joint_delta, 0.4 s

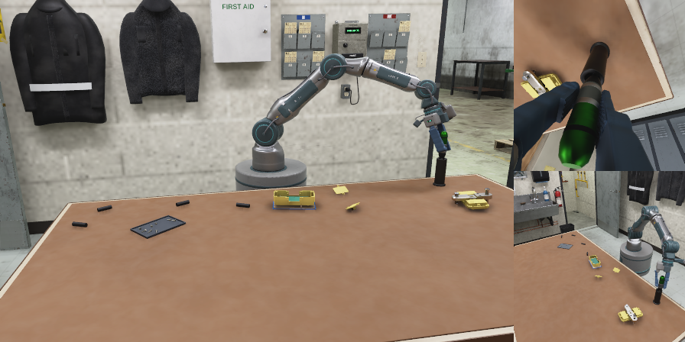R joints -94 40 70 -14 48 32, 20 753 150, 15 38 -91, -93 36 0, 29. Torso joints 17. Base. Camera 1810 648 550, -89 -35 -28, -36 93 -2

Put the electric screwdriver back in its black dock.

R499499506497492503471
